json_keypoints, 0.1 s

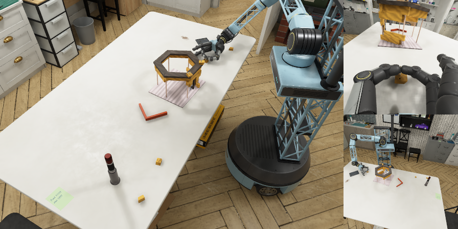R 547 -287 38, 52 82 -23, 85 -52 7, 0, tips 0 -13 158, 30 100 173, 0 10 161, -30 100 174. Base. Camera 581 1306 1154, 9 -67 -73, -99 -13 0
{"arm": {"points": [483.8, -385.8, 65.9, 538.0, -282.1, 37.7, 555.0, -292.5, 39.2], "thumb": [0.0, -12.6, 158.4], "index": [30.3, 99.8, 173.4], "middle": [0.0, 9.8, 160.6], "ring": [-30.3, 100.2, 173.7]}, "base": [0.0, 0.0, 0.000]}

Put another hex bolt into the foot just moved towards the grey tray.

{"arm": {"points": [483.7, -385.1, 64.6, 537.7, -281.2, 36.4, 555.1, -291.8, 37.9], "thumb": [0.0, -9.8, 157.3], "index": [30.3, 99.9, 173.4], "middle": [0.0, 4.0, 157.6], "ring": [-30.3, 100.5, 172.9]}}
